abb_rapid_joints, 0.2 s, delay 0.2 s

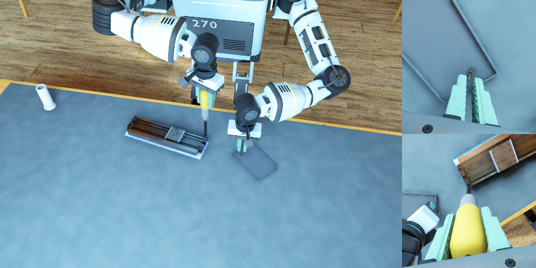R joints 125 11 -100 98 -80 81 110, 439 13 220, 0 0 -100, -43 -90 0, 34. L joints 77 34 -73 102 -119 92 65, 457 152 28, -1 0 -100, 3 -100 0, 9. Torso joints 434. Base. Camera 1236 161 1013, -63 -13 -76, -19 98 -1
T_ROB_R: MoveAbsJ [125.1,11.4,-99.7,98.0,-79.7,80.9,110.4], vmax, fine, tool0;
T_ROB_R: g_MoveTo 34.3;
T_ROB_L: MoveAbsJ [77.5,34.0,-72.9,102.1,-119.5,91.6,65.0], vmax, fine, tool0;
T_ROB_L: g_MoveTo 9.5;
Set_torso [433.8];
Set_base [0.0,0.0,0.0];

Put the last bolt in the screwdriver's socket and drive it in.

T_ROB_R: MoveAbsJ [124.6,11.3,-100.0,98.0,-80.2,80.5,110.5], vmax, fine, tool0;
T_ROB_R: g_MoveTo 0.4;
T_ROB_L: MoveAbsJ [77.8,33.0,-72.8,99.9,-119.5,91.3,64.6], vmax, fine, tool0;
T_ROB_L: g_MoveTo 0.0;
Set_base [0.0,0.1,0.0];
